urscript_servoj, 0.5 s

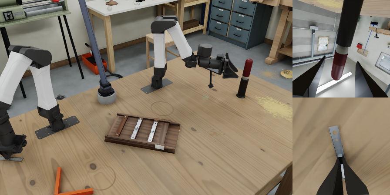R joints -64 -5 134 51 89 -113, 130 -535 16, 1 0 -100, -75 66 -1, 7. L joints -40 -3 153 -58 89 0, 385 571 134, 77 64 -3, -64 77 0, 66. Camera 1027 -464 782, -67 47 -58, 59 81 -2
servoj([-1.1217, -0.0898, 2.3414, 0.8880, 1.5614, -1.9674]) # right
rq_move(232) # right
servoj([-0.6992, -0.0525, 2.6739, -1.0206, 1.5612, 0.0014]) # left
rq_move(31) # left

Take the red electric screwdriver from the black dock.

servoj([-1.1173, -0.1059, 2.3009, 0.9456, 1.5617, -1.9674]) # right
rq_move(245) # right
